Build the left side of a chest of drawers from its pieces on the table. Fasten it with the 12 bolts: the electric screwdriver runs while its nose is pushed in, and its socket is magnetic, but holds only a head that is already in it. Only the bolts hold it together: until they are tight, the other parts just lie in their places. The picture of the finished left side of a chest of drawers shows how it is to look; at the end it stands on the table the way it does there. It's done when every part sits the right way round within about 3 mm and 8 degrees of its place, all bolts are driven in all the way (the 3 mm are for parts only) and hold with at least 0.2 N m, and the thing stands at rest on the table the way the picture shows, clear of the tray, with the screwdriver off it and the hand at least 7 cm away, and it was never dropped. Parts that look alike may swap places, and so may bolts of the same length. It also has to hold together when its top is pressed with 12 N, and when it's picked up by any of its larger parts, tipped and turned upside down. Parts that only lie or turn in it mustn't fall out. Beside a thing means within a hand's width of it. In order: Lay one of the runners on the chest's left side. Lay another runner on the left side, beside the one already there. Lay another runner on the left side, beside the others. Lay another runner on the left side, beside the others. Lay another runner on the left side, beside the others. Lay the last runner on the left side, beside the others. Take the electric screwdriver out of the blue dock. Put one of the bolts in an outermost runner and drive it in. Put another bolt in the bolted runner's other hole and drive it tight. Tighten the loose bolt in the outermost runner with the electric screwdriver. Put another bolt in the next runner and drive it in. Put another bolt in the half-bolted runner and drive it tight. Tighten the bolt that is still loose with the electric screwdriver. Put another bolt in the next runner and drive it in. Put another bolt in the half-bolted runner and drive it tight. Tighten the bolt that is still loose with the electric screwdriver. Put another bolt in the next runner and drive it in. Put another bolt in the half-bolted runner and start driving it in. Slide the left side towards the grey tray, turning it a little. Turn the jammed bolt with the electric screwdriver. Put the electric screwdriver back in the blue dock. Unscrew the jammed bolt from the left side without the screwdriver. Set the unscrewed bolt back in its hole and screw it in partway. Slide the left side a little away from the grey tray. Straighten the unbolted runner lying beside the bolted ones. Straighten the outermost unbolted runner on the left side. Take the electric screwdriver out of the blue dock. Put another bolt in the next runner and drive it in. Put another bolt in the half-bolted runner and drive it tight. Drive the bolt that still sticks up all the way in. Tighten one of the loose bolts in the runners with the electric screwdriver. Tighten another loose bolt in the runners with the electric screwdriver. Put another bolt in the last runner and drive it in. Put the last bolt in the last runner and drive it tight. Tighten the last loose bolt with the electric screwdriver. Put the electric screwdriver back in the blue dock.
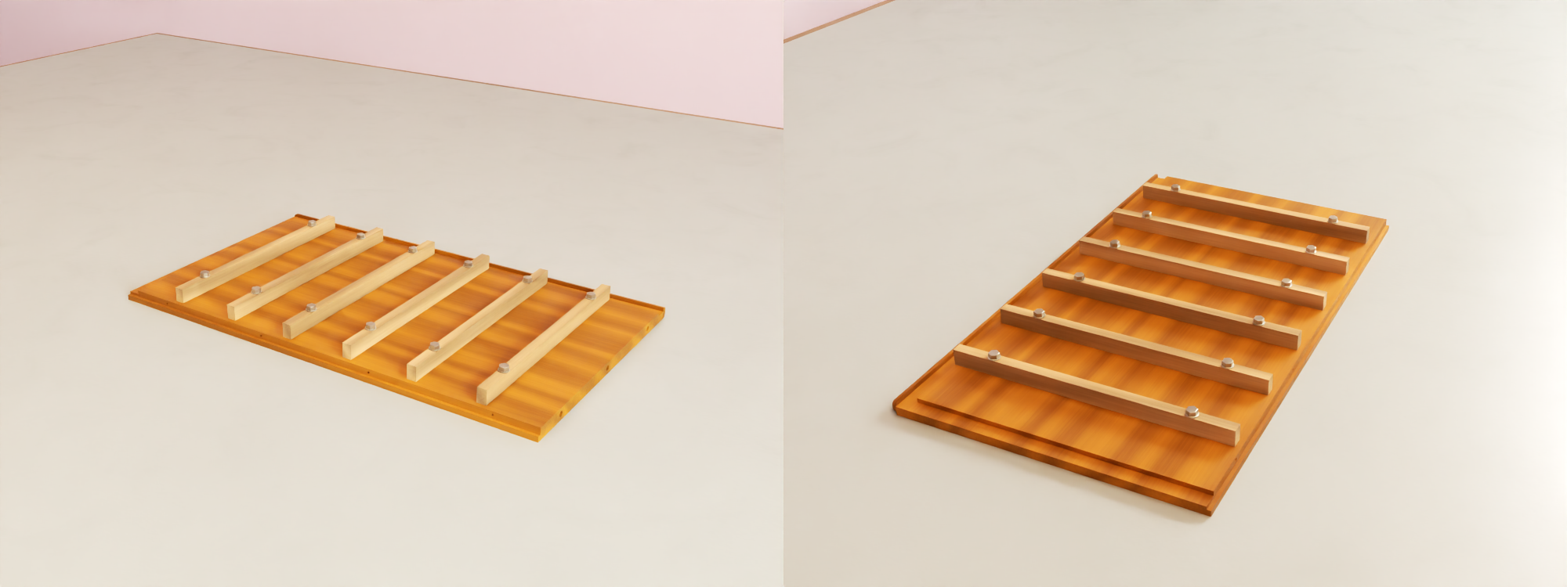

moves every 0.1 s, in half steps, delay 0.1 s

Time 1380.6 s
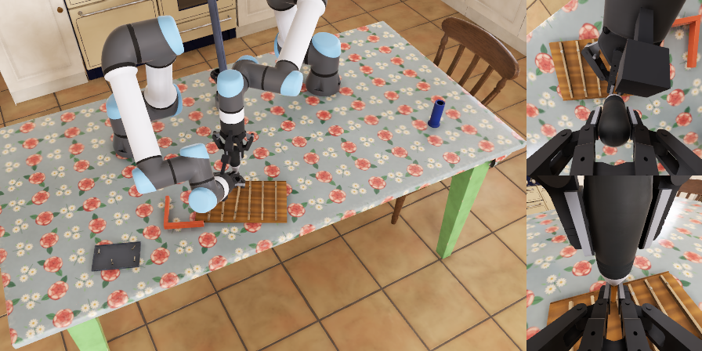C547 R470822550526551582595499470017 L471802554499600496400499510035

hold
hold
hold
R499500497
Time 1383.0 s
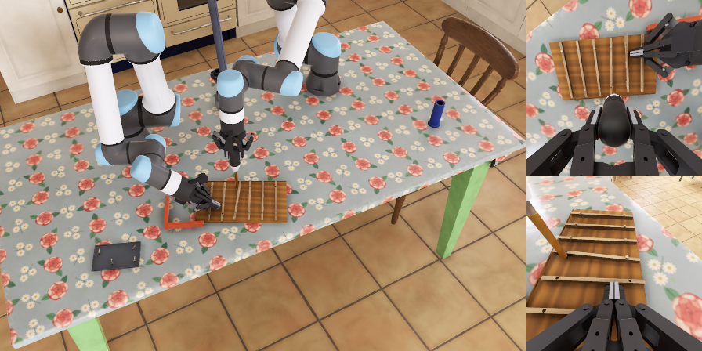C547 R454839532576565500501499400000 L471801554499600496400499510035

hold
hold
hold
hold
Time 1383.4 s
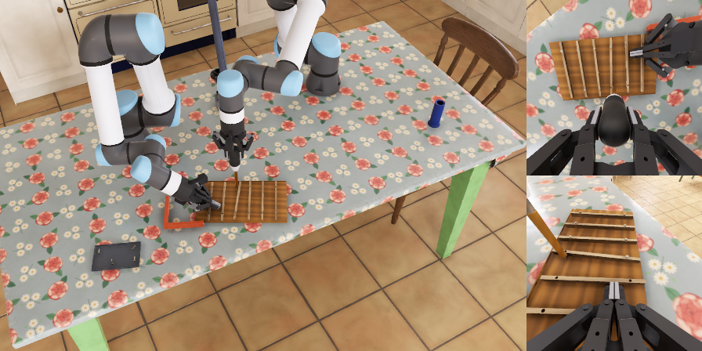C547 R454840532576565500501499400000 L471801554499600496400499510035

hold
R500502500
R500504500
R500506500
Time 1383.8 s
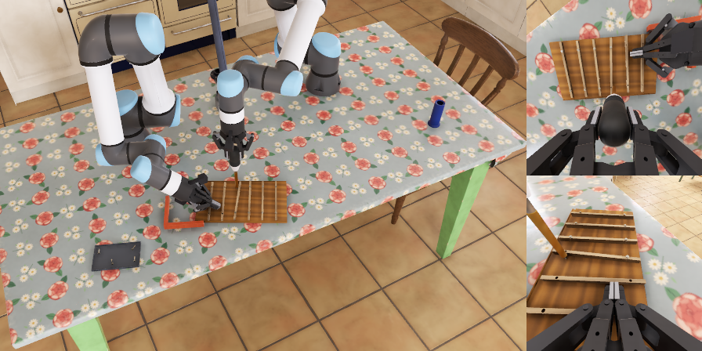C547 R454840532576565500501499400000 L471802554499600496400499510035

R500508500
R500508500
R500508500
R500508500
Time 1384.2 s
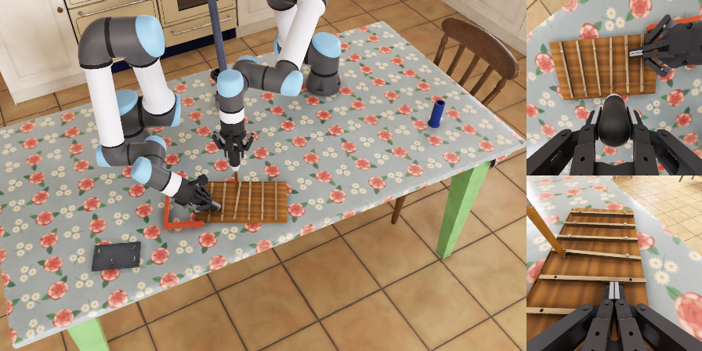C547 R454841532577564500501499400000 L471801554499600496400499510035

hold
hold
hold
hold
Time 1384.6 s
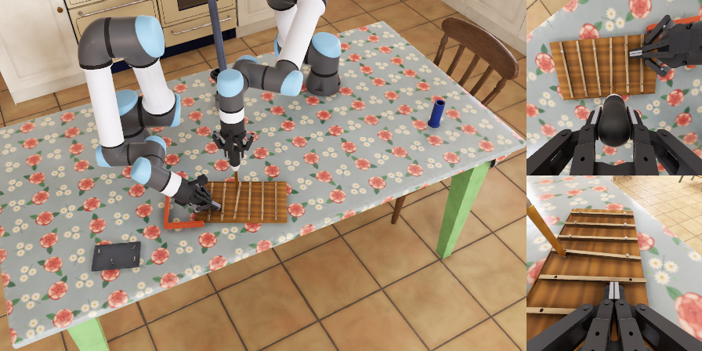C547 R454841532577564500501499400000 L471801554499600496400499510035

hold
hold
hold
L500494500
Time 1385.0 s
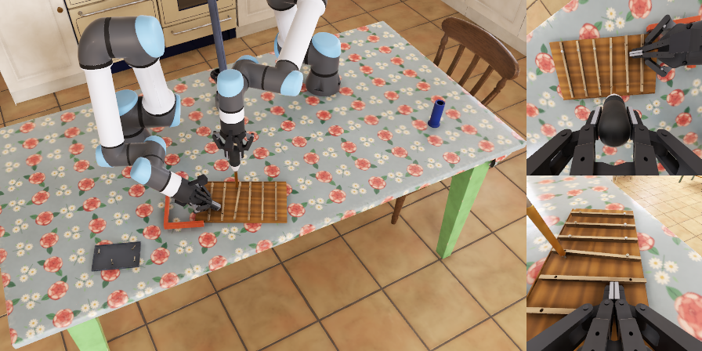C547 R454841532577564500501499400000 L471801554499600496400499510035

L500488500
L500478500
L499466502
L500448500
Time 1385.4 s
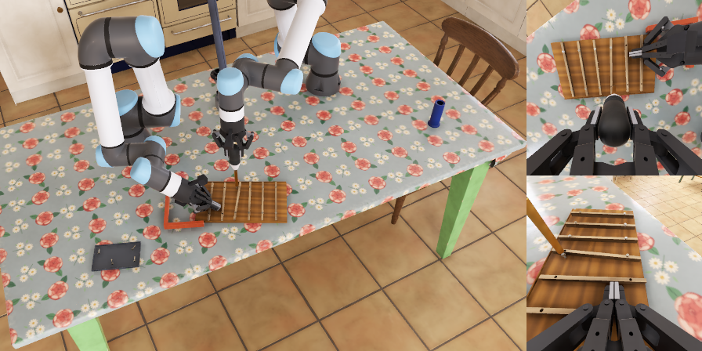C547 R454841532577564500501499400000 L471799554499600496400499510035

L500432500
L500426500
L498426499
L498440499
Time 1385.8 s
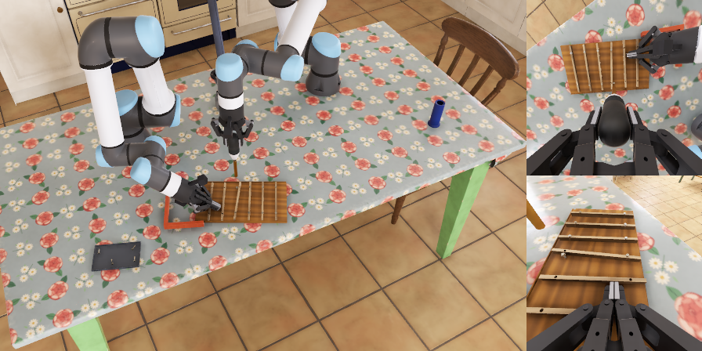C547 R454841532577564500501499400000 L471786554499600496400499510035

L500458500
L502478501
L500490500
hold
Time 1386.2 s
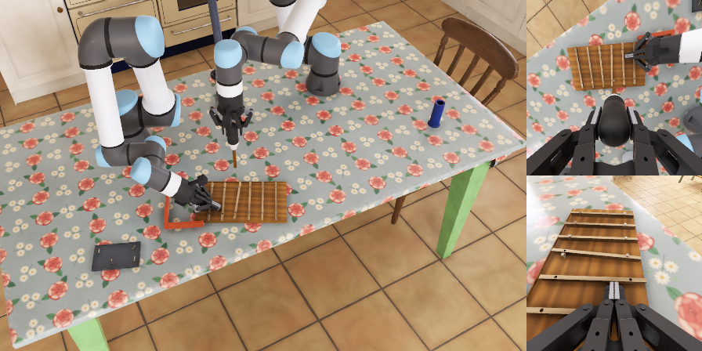C547 R454841532577564500501499400000 L471776554499600496400499510035

hold
hold
hold
hold
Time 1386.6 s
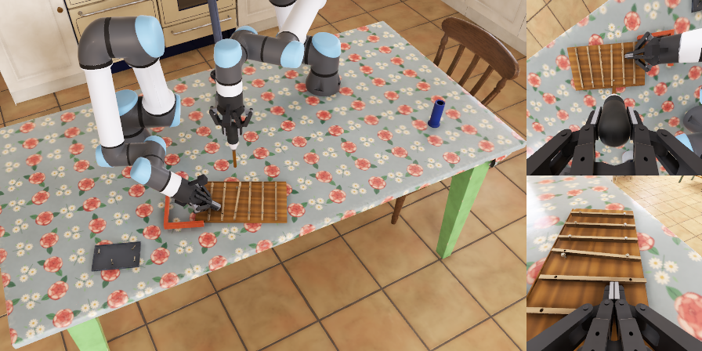C547 R454841532577564500501499400000 L471776554499600496400499510035

hold
hold
hold
hold
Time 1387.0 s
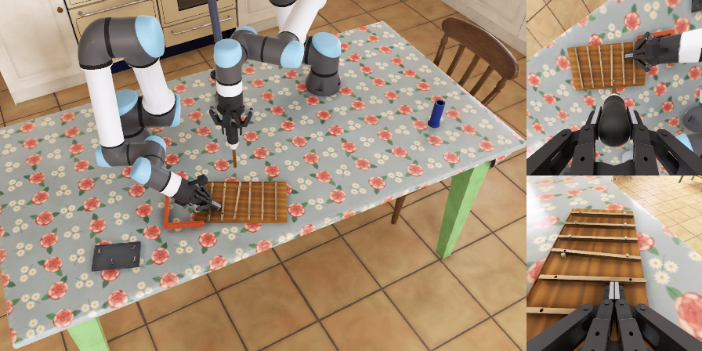C547 R454841532577564500501499400000 L471776554499600496400499510035

hold
hold
hold
hold
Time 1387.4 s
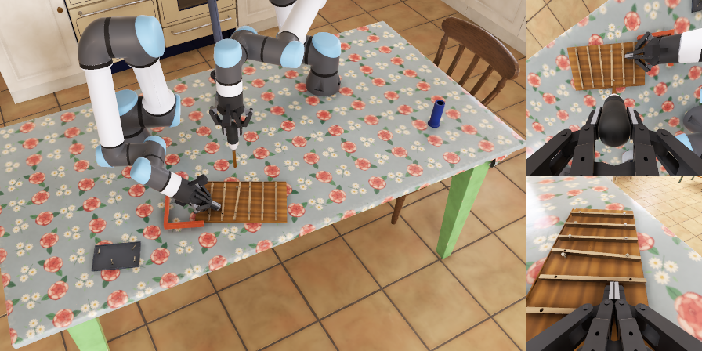C547 R454841532577564500501499400000 L471776554499600496400499510035

hold
hold
hold
hold
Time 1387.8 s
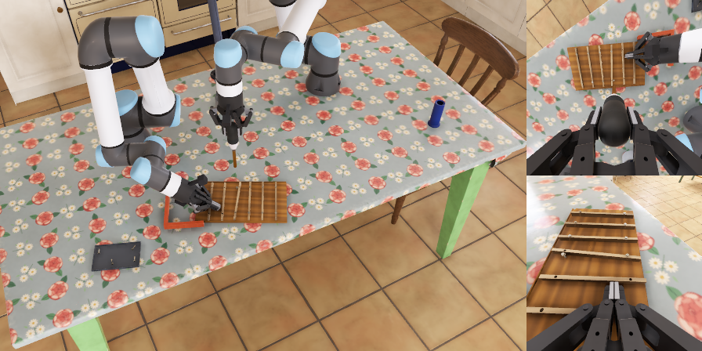C547 R454841532577564500501499400000 L471776554499600496400499510035

hold
hold
hold
hold
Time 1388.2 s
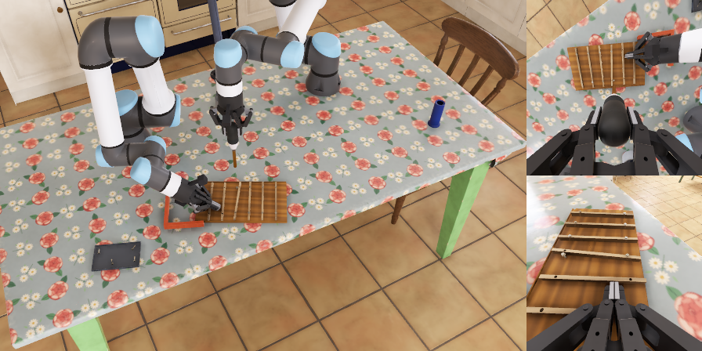C547 R454841532577564500501499400000 L471776554499600496400499510035

hold
hold
hold
hold
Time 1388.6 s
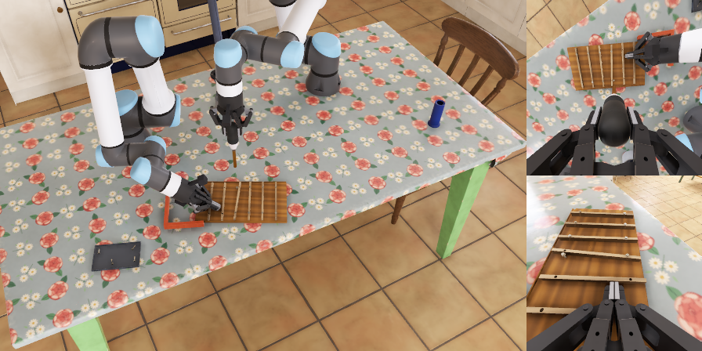C547 R454841532577564500501499400000 L471776554499600496400499510035

hold
hold
R502508501
hold
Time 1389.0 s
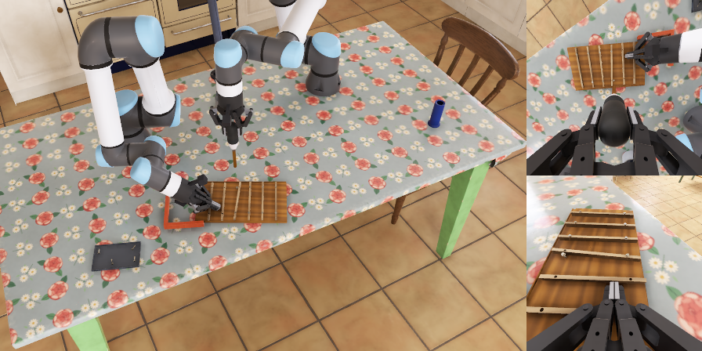C547 R454841532577564500501499400000 L471776554499600496400499510035

hold
hold
hold
hold
